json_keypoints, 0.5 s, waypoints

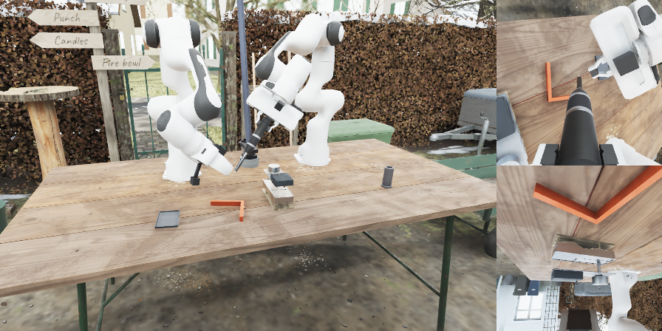R 502 -247 184, -18 69 -70, -97 -26 0, 0. L 469 -90 325, 17 -60 -78, -30 -79 54, 33. Camera 1521 -467 575, -90 27 -34, 29 96 0
{"right": {"points": [524.3, -329.7, 268.2, 512.0, -244.5, 184.0, 492.7, -249.7, 183.9]}, "left": {"points": [448.8, -17.6, 418.5, 460.8, -110.2, 338.7, 476.7, -68.8, 310.4]}}

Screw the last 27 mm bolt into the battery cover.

{"right": {"points": [478.7, -354.0, 303.8, 477.1, -308.7, 192.2, 457.8, -313.9, 192.2]}, "left": {"points": [480.8, -16.3, 467.5, 490.2, -68.2, 359.2, 495.0, -49.6, 352.6]}}
